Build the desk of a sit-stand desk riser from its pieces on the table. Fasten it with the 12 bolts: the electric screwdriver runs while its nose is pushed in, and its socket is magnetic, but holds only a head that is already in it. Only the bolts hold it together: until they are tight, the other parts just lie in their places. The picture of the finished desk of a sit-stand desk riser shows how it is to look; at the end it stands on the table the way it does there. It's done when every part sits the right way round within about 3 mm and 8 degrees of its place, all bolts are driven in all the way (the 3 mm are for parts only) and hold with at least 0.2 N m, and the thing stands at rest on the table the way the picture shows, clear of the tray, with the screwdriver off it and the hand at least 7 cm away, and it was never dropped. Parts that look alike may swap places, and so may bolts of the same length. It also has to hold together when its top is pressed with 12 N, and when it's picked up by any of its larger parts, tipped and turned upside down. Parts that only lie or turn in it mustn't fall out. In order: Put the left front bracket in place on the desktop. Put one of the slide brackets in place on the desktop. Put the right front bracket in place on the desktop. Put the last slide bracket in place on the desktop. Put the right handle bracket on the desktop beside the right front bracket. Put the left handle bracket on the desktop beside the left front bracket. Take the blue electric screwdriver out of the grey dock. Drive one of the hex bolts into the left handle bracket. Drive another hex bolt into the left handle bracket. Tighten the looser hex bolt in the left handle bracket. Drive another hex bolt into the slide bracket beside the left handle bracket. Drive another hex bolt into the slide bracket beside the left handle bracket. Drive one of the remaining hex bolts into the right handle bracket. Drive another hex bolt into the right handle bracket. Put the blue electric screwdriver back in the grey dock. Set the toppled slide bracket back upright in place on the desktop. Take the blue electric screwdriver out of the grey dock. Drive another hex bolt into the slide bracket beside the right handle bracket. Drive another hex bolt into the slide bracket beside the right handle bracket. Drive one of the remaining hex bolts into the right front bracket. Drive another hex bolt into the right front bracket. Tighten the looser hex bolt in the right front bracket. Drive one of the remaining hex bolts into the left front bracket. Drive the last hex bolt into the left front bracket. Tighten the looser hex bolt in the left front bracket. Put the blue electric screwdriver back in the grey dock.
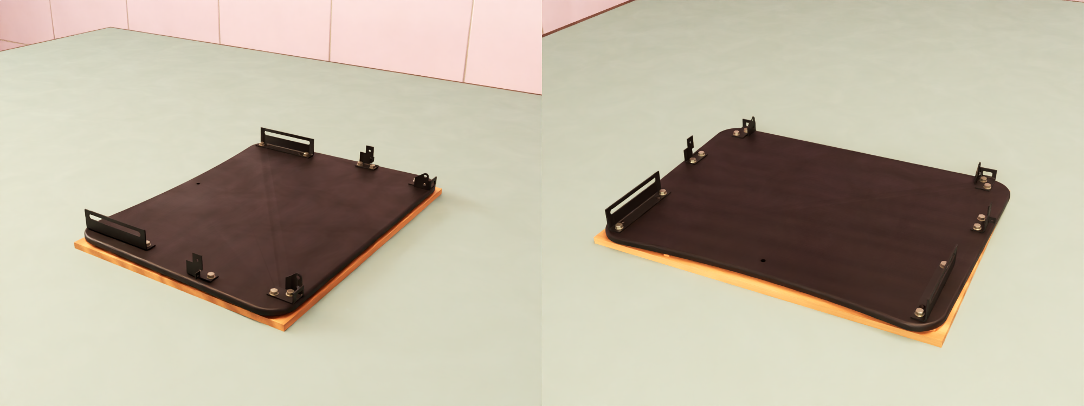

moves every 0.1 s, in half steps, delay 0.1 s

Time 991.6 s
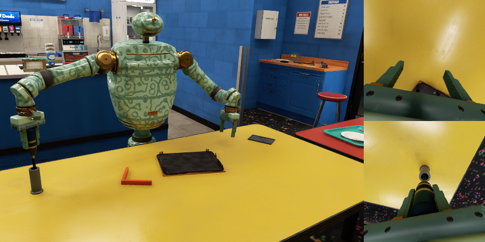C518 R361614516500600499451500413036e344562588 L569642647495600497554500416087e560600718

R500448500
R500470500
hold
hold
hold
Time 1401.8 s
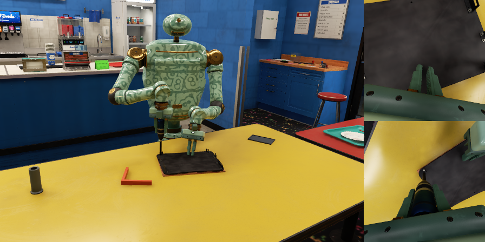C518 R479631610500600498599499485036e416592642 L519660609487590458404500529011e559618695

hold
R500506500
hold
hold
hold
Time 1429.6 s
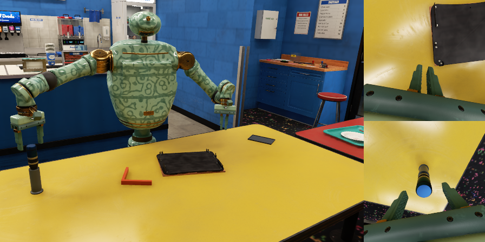C518 R361614516498600500451499413075e349564588 L562629625497596474401500511011e561602706

hold
hold
hold
hold
R501498502
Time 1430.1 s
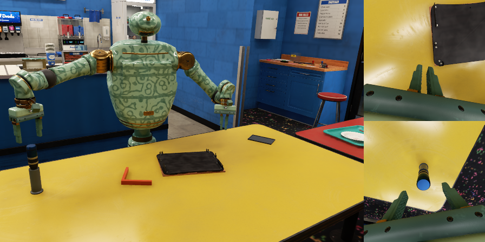C518 R361609516498600500451499413075e348562587 L562629625497596474401500511011e561602706

hold
hold
hold
hold
hold
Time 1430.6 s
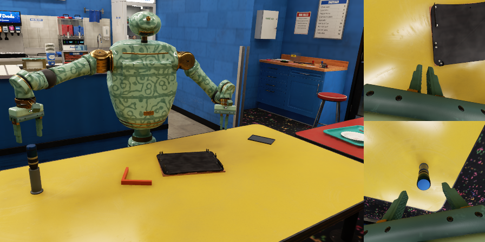C518 R361609516498600500451499413075e348562587 L562629625497596474401500511011e561602706

hold
hold
hold
hold
hold
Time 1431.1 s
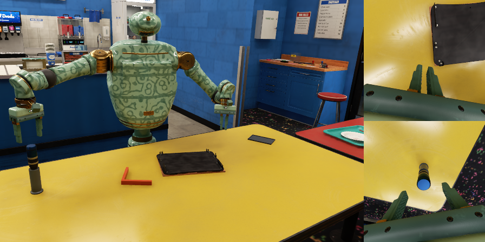C518 R361609516498600500451499413075e348562587 L562629625497596474401500511011e561602706

done
